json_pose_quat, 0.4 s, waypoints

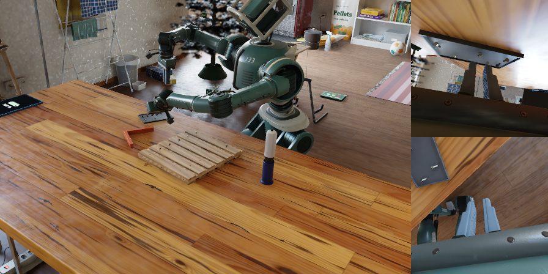R 384 -300 891, 0 -1 -100, 7 -100 1, 14. L 495 -145 796, 5 -76 -65, 100 6 0, 13. Base. Camera 965 1601 1592, -34 -82 -45, -93 38 2
{"right": {"position": [0.384, -0.300, 0.891], "rotation": [0.005, 0.999, 0.034, -0.002], "gripper": 0.014}, "left": {"position": [0.495, -0.145, 0.796], "rotation": [0.307, 0.621, 0.661, -0.288], "gripper": 0.013}, "base": [0.000, 0.000, 0.000]}

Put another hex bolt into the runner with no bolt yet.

{"right": {"position": [0.384, -0.299, 0.891]}, "left": {"position": [0.490, -0.144, 0.776]}}
